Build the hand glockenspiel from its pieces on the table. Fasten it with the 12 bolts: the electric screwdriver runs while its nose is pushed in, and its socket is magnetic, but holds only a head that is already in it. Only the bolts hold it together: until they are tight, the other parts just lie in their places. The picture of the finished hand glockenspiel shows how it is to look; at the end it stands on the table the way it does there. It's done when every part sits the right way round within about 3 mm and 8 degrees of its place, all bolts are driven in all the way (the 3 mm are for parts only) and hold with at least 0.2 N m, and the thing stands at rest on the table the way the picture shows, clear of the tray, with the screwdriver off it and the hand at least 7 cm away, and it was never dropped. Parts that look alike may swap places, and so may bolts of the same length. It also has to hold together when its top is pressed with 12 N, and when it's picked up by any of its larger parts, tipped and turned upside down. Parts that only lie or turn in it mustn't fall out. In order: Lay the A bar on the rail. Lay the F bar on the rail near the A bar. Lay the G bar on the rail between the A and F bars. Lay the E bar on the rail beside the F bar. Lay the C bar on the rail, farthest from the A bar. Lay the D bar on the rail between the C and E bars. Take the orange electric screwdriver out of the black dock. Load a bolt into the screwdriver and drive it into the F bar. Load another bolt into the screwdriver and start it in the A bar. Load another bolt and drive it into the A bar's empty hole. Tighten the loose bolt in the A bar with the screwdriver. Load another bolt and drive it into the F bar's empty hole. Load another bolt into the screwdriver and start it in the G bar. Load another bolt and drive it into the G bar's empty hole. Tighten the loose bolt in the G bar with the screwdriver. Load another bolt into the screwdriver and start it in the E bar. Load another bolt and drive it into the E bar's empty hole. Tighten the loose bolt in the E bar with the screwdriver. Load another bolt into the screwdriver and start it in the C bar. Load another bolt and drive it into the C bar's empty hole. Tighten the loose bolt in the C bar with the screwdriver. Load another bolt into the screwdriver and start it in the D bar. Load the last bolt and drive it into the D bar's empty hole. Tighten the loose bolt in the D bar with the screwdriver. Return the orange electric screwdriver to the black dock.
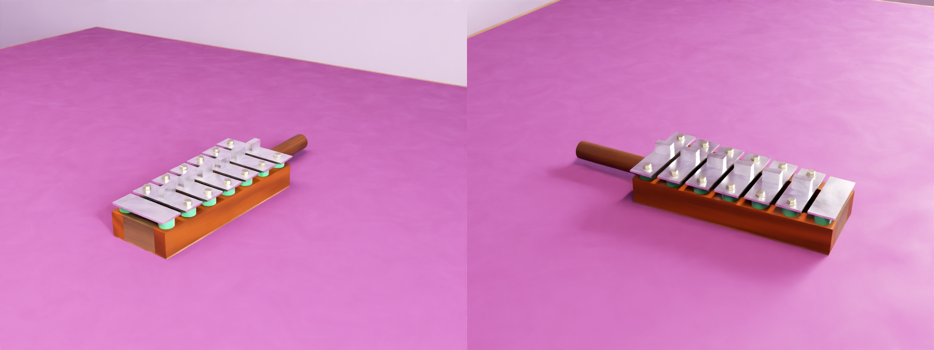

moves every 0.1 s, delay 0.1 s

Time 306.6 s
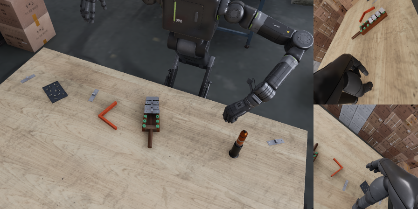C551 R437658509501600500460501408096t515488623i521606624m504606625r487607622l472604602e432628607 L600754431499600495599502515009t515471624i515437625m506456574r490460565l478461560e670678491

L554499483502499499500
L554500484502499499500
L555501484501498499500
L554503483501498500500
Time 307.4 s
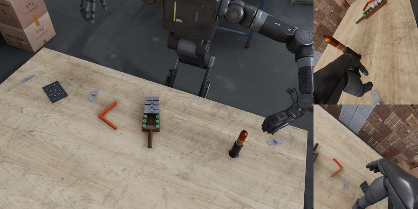C551 R437658510501600500460500408096t515488623i521606624m504606625r487607622l472604602e432628607 L644757417499600499598501519009t515471624i515437625m506456574r490460565l478461560e668683489

L526523491
L516521495501499499500
L508515497
L502509498
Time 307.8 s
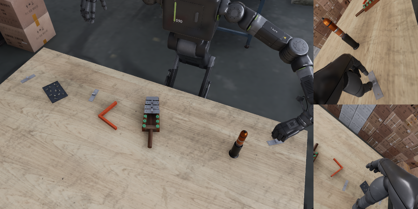C551 R437658509501600500460500408096t515488623i521606624m504606625r487607622l472604602e432628607 L654766414499600500598501521009t515471624i515437625m506456574r490460565l478461560e662691484

L500504499
hold
hold
hold
hold
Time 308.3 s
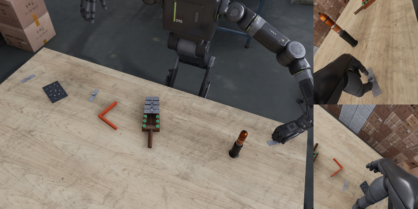C551 R437658509501600500460501408096t515488623i521606624m504606625r487607622l472604602e432628607 L654768414500600500598500521009t515471624i515437625m506456574r490460565l478461560e662692484

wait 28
L500501499
L500503499
L500506500
L499507501
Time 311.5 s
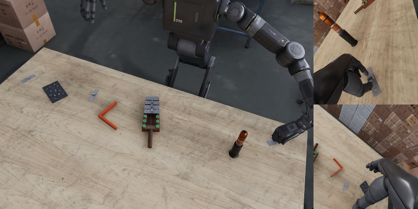C551 R437658509501600500460501408096t515488623i521606624m504606625r487607622l472604602e432628607 L654769414500600500598500521009t515471624i515437625m506456574r490460565l478461560e661693483

L499506500
L499504500
hold
hold
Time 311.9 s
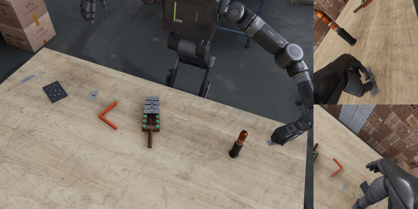C551 R437658509501600500460501408096t515488623i521606624m504606625r487607622l472604602e432628607 L654771414500600500598500521009t515471624i515437625m506456574r490460565l478461560e660694483

Lt500499500
Lt500496500i500504500
hold
Lt500496500i500504500
Lt500496500i501504500
Li501504500
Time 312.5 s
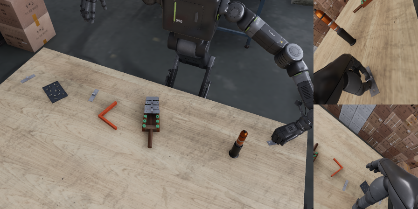C551 R437658509501600500460501408096t515488623i521606624m504606625r487607622l472604602e432628607 L654771414500600500598500521003t515466624i516441625m506456574r490460565l478461560e660694483

Lt500497500i501504500
Lt500496500i500504500
Lt499500500i499500500
Lt500496498i500505498m500500499r500499499l500500499
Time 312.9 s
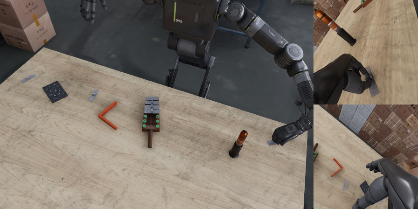C551 R437658509501600500460501408096t515488623i521606624m504606625r487607622l472604602e432628607 L654771414500600500598500521000t515464625i516443626m506456574r490460565l478461560e660694483

Lm501500497r500500497l500500497
L500499499t501494498i501506498l501500497
L499497500m500500497r500500497
L499494500m500500497r500500497l501499498
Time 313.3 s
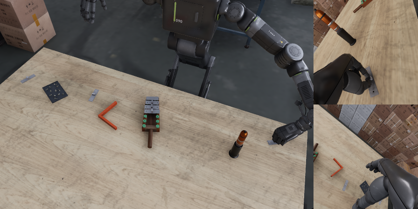C551 R437658509501600500460501408096t515488623i521606624m504606625r487607622l472604602e432628607 L654771414500600500598500521000t515464624i516445625m507456572r490460563l479461557e660694483

L498492500m500500497l500500498
L498492500m500500497r500499498l500500498
L499494500m500500497l500499498
L499496499
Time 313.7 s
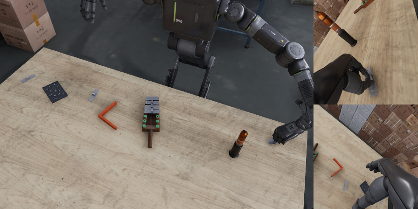C551 R437658509501600500460501408096t515488623i521606624m504606625r487607622l472604602e432628607 L654769414500600500598500520000t515464624i516445625m506456568r490459560l479460554e661693484

Lr499499499
hold
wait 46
L500498500
L499495500
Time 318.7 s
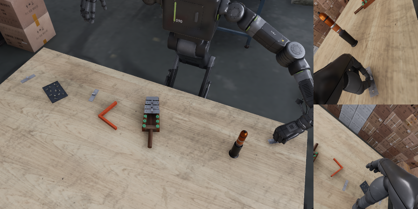C551 R437658509501600500460501408096t515488623i521606624m504606625r487607622l472604602e432628607 L654768414500600500598500521000t515464624i516445625m506456567r490458559l479459553e661692484

L497490501
L489480502
L480471504500501500500
L469467506500502500500
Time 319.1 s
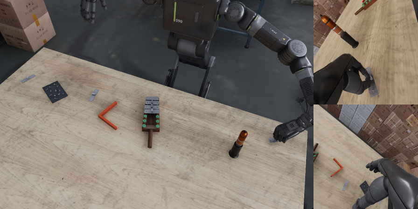C551 R437658509501600500460501408096t515488623i521606624m504606625r487607622l472604602e432628607 L650761415500600500598500520000t515464624i516445625m506456567r490458559l479459553e665687487

L460471508
L451479509500502501500
L445489511
L441495511500502501500
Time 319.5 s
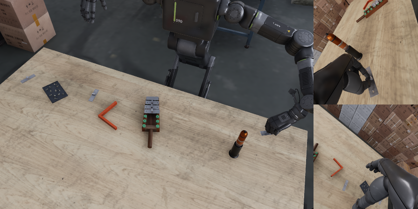C551 R437658510501600500460501408096t515488623i521606624m504606625r487607622l472604602e432628607 L632753419500600500598500518000t515464624i516445625m506456567r490458559l479459553e669679490

L439496509
L440496510500502501500
L443498512e493509493
L444501513500502501500
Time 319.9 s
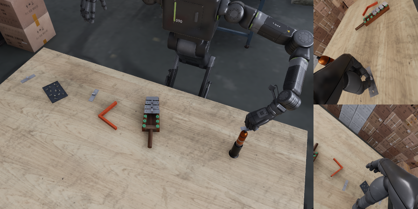C551 R437658509501600500460501408096t515488623i521606624m504606625r487607622l472604602e432628607 L611752423500600500599500515000t515464624i516445625m506456567r490458559l479459553e668682488

L443503512500502501500
L442504512
L440501513500502501500
L442500513
